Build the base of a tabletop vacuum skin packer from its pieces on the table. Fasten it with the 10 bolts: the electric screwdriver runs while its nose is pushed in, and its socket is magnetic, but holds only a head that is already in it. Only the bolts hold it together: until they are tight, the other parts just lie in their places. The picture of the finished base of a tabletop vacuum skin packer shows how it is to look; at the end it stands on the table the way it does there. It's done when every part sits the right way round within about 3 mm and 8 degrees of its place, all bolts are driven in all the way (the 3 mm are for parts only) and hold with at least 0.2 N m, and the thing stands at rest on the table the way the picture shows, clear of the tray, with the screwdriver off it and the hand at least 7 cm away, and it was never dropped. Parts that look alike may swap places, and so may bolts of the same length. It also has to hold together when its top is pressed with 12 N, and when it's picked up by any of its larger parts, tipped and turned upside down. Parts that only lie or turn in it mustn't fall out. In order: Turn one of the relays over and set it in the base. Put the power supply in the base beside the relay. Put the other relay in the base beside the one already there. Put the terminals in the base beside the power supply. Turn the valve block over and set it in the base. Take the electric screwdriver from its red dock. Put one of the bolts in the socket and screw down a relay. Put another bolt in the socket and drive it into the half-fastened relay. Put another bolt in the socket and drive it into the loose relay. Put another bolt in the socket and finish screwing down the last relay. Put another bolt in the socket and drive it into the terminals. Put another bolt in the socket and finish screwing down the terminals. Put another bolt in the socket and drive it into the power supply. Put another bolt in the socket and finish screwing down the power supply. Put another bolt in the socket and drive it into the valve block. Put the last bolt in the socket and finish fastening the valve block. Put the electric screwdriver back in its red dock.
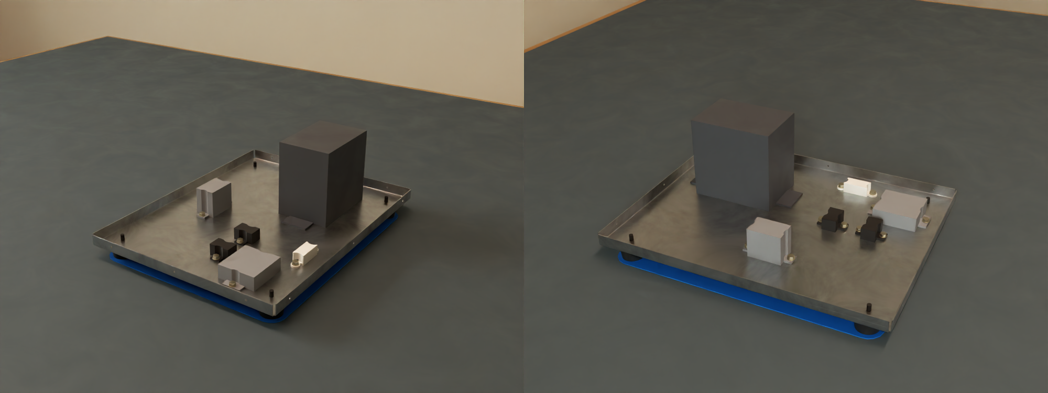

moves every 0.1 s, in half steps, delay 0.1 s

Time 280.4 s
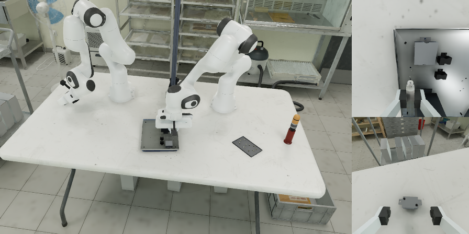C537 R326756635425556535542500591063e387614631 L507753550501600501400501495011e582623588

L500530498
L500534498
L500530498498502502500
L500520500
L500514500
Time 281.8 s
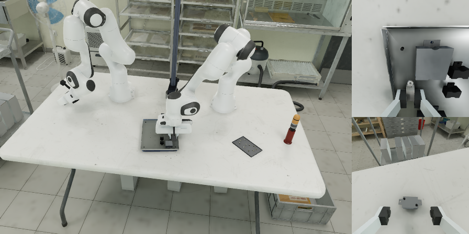C537 R326756635425556535542500591063e387614631 L507762549501600500400501495011e579628582

L500506500
L500506500
L500508500
hold
L500506500
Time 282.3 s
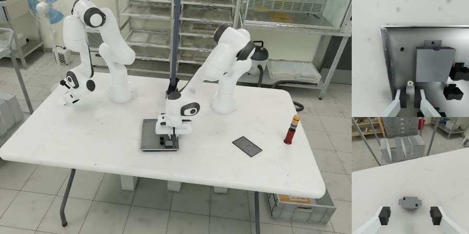C537 R326756635425556535542500591063e387614631 L507763549501600500400501495011e579629582

L502504500
hold
hold
hold
L502506500
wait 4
Le491500502
hold
hold
hold
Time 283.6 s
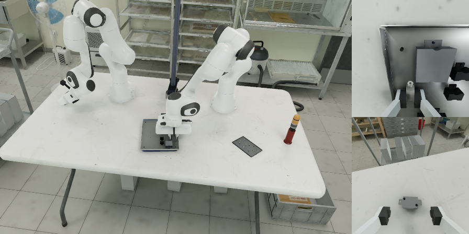C537 R326756635425556535542500591063e387614631 L507763549501600500400501495011e578628582

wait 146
R502502498498500500485 L502504500
R507506497497500495500 L502502500
R511510496497500493500 L502502500500500500514
R512512492498500491500 L502500500500500500506
R512512492497500493500
hold
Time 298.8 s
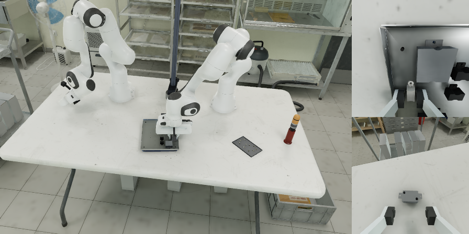C537 R329758634428561533542500591048e386614631 L507763550501600500400501495017e578628583

R502502500498500498500
R500500500 L500496500
L500486500
L500472500
L500454500
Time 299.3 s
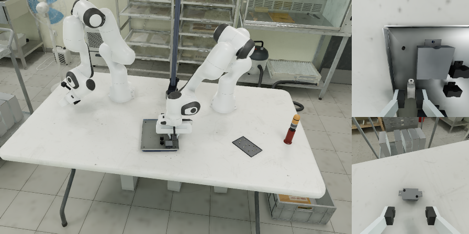C537 R329758634429562533542500591048e386614631 L507760550501600500400501495017e579626584

L502432500500498500500
L504414501500494500500
L506402501502492498500
L508394500502492498500
L510390500500490500500
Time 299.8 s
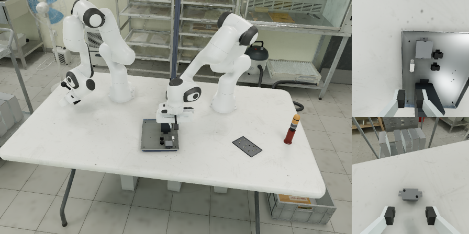C537 R329758634429562533542500591048e386614631 L509737550501600500400501490017e584613602

L510388500500490500500
L512392503502490498500
L511396504502490498500
L509394506502490498500
L510396502502486498513
